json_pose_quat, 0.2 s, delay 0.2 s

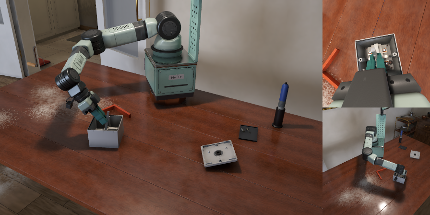R 364 316 95, -56 19 -81, 31 95 1, 8. Camera 419 1519 820, -21 -85 -49, -97 24 1
{"arm": {"position": [0.364, 0.316, 0.095], "rotation": [0.305, -0.147, -0.939, -0.054], "gripper": 0.008}}

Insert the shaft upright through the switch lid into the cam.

{"arm": {"position": [0.368, 0.317, 0.095], "rotation": [0.303, -0.147, -0.940, -0.050], "gripper": 0.000}}
